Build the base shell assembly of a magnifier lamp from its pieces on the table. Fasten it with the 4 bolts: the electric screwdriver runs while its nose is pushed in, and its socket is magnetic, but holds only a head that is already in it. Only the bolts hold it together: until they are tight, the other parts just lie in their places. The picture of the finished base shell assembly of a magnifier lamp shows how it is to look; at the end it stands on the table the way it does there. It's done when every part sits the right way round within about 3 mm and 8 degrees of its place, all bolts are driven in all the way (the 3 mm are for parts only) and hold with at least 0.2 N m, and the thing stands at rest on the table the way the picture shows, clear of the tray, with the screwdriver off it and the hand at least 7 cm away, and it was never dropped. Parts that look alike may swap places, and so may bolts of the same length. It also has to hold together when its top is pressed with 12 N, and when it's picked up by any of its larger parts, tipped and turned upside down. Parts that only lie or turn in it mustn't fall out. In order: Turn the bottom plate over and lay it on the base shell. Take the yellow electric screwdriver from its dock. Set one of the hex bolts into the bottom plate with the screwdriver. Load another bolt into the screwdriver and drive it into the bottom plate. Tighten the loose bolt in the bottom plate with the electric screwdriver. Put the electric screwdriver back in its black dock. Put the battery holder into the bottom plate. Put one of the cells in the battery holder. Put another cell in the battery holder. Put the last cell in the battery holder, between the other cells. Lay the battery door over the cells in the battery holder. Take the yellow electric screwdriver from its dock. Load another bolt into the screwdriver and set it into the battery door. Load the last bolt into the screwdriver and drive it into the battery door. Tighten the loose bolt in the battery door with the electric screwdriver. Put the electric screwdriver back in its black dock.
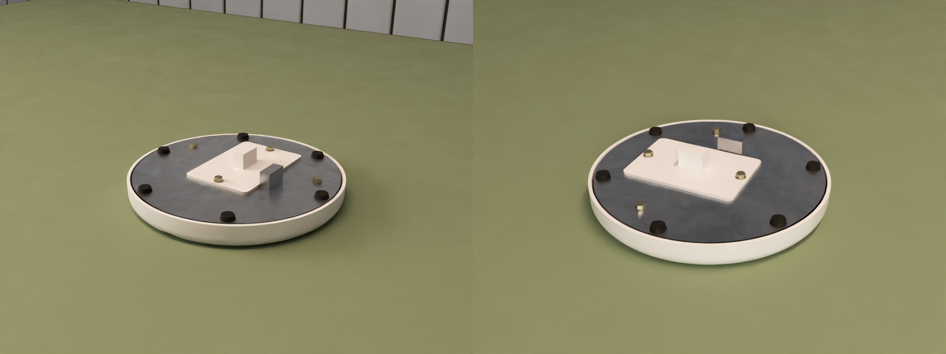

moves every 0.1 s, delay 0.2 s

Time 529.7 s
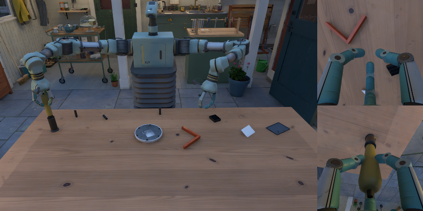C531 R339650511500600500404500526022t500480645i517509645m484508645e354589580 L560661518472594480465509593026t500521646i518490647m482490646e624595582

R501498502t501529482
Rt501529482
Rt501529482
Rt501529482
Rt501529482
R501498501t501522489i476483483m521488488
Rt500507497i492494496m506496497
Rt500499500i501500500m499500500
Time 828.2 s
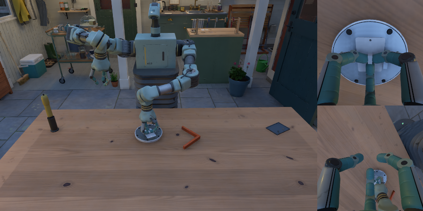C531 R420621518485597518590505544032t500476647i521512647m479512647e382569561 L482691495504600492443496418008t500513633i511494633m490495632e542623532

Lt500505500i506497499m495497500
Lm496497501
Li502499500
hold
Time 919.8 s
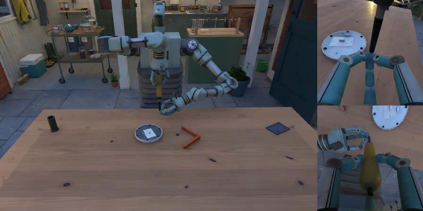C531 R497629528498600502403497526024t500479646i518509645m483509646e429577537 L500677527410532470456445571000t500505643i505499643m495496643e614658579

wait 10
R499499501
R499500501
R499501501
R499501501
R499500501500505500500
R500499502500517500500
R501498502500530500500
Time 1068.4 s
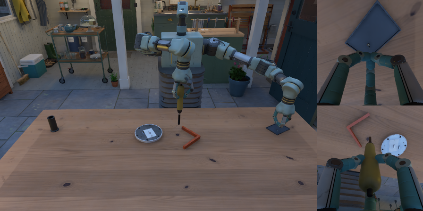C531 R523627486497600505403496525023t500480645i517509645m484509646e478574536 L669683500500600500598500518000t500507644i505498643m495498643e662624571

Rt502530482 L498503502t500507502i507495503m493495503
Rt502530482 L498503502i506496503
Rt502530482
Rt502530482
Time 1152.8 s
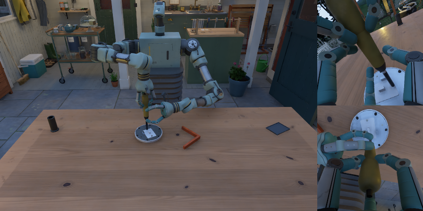C531 R478647502501600504403500526022t500480645i517509645m484509646e418586536 L481662500406500466466500594058t500537647i532482647m468481647e589669566

Rt503529483 Lt500495500i496502500
Rt502529483 Lt500495500i496502500m505503500
Rt502529483 Lt500495500i496502500m505503500
Rt502529483 Lt500499500i496502500m505503500
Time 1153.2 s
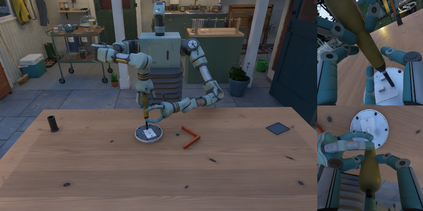C531 R478647502501600504403500526022t500480645i517509645m484509646e418586536 L481662500406500466466500594050t500532647i529483646m472484647e589669566

Rt502529483 Li496502500m505503500
Rt502529483 Li496502500m505503500
Rt502529483 Li496502500m505503500
Rt502529483 Li496502500m505503500
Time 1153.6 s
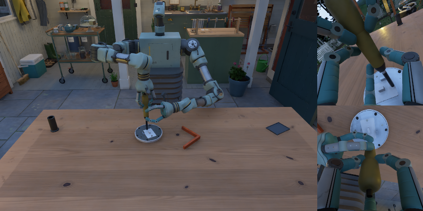C531 R478647502501600504403500526022t500480645i517509645m484509646e418586536 L480662500406500466466500594041t500531647i525486646m477487647e589669566

Rt502529483 Li496503500m500500499
R499502501t502529483 L500498501i496503500m500500499
Rt502529483 Li496503500
Rt502529483 Lt500493498i494504497m508505497
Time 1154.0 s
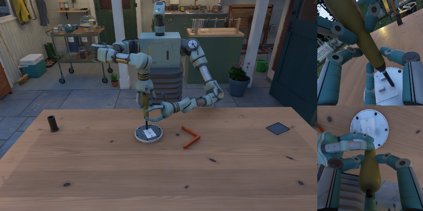C531 R478647502501600504403500526022t500480645i517509645m484509646e418586536 L481662500406500466466500594036t500531647i520488647m480488647e589669566

Rt502529483 Lt500481492i480512488m523514487
Rt502529483 Lt500470486i469518477m534520476
Rt502529482i467477472 Lt500467483i469520474m532521474
Rt503529483i467478473 Lt500466482i477520480m523521480
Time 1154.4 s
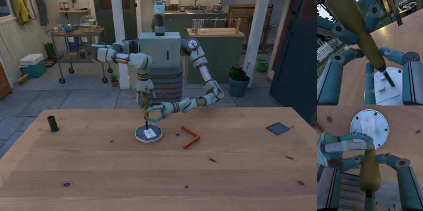C531 R478648502501600504403500525022t500480645i517509645m484509646e418587536 L481662500406500466466500594029t500530647i515489645m484489645e589669566

Rt503529483i468479475 Lt500466481i482520483m518521483
Rt503529483 Lt500466482i482521483m517522483
Rt503529482i468479474 Lt500467483
Rt503529483i467479474 Li483522483m517523483
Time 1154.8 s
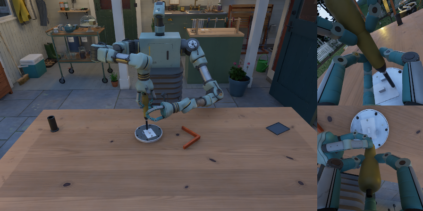C531 R478648502501600504403500525022t500480645i518508645m485510646e418587536 L480662500406500466466500594019t500529646i507490641m494490642e588669566

Rt503529483
Rt503529483 Lt500467482i484522483m516523483
Rt503529482i467478473 Li484523483m516524483
Rt503529482m527482480 Lm515524484
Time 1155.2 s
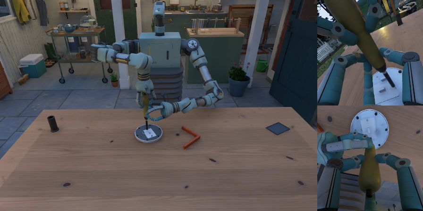C531 R478648502501600504403500525022t500480645i518508645m485510646e418587536 L480662500406500466466500594019t500529646i507491642m494491642e589669566

Rt503529482 Li485523484
R499502501t503529482 L501499502i486523484m514524484
Rt503529483
R499503501t503529482 L501500502t500466481m513525484
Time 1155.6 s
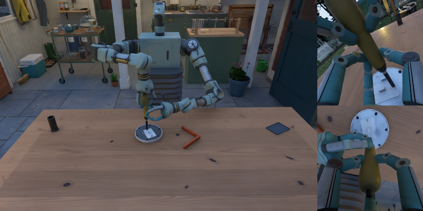C531 R478648503501600504403500525022t500480645i517509645m485509646e418587536 L480662500406500466466500594018t500529646i507491642m494491642e589669566

Rt503529483 L501500502i487524485m512525485
R499504501t503529483
Rt503529483 L501500502i488524485m511525485
Rt503529483 Lm510525486
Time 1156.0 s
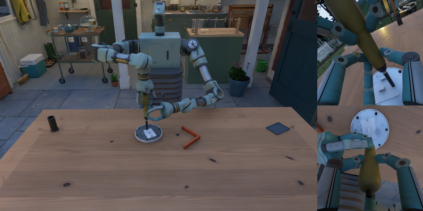C531 R478648503501600504403500525022t500480645i517509645m485509646e418587536 L480662500406500466466500594018t500529646i507491642m494491642e588669566

Rt503529483 L500500502i489524486
R498504500t503529483 Li490524486m509526486
Rt503529482m527482480 L500500503t500465480
Rt503529482 Li491524486m508526487
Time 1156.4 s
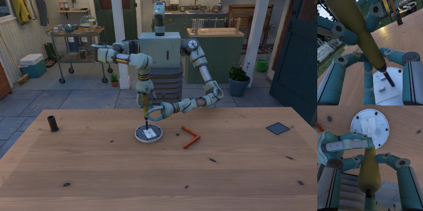C531 R479648503501600504403500525022t500480645i517509645m485509646e418587536 L480662500406500465465500594018t500530646i507492642m493492642e588669566

Rt503529482
Rt503529483i467478473 Li491525487
Rt503529483 Li492525487
Rt503529482 Lm508526488
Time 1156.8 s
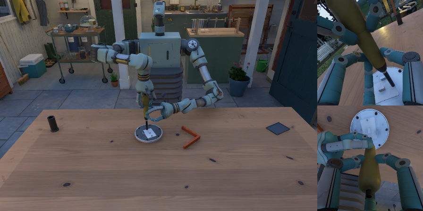C531 R478648503501600504403500525022t500480645i517509645m484509646e418587536 L480663500406500465465500594019t500530646i507492642m493492642e588669566

Rt503529482
Rt503529482
Rt503529482i467478472 Lt500464480
Rt503529482 Lm507526487
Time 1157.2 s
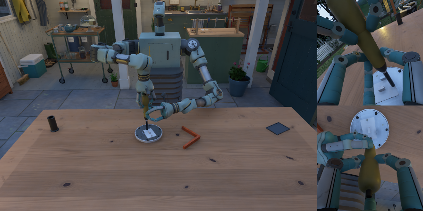C531 R478648503501600504403500525022t500480645i517509645m484509646e418587536 L480663500406500465465500594019t500530646i508492643m493492643e588669566

Rt503529483i467478473
Rt503529483i468479475 Lt500464479
R499502500t503529483i466482475m525478480 Li493523489m506524490
Rt503529483i467481475 Lm506524489
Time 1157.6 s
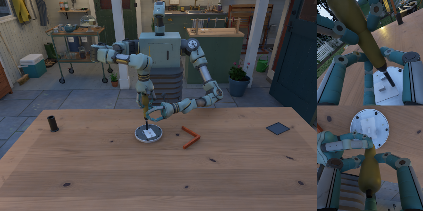C531 R478648503501600504403500525022t500480645i518507644m486511645e418587536 L481663500406500465465500594018t500531647i507493642m494493642e588669566

Rt503529483 Li492524488
Rt503529482i467479473
Rt503529483i466478471m527481480 L500499503
Rt503529482
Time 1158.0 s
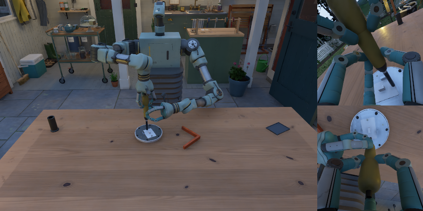C531 R478648503501600504403500525022t500480645i517509644m484509646e418587536 L481663500406500465465500594018t500530646i508493643m493492643e588669566

Rt503529483i467478473
Rt503529482
Rt503529482
Rt503529483
Rt503529483
Rt503529483
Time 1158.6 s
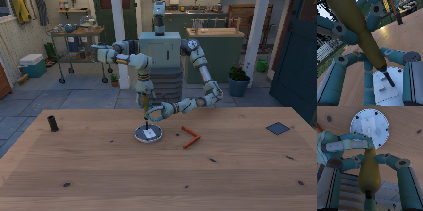C531 R478648503501600504403500525022t500480645i516509644m484509646e418587536 L481663500406500465465500594018t500530646i508493643m493492643e588669566

Rt503529482
Rt503529482 Lt500463478
Rt503529482
Rt503529482
Rt503529482
Rt502529482
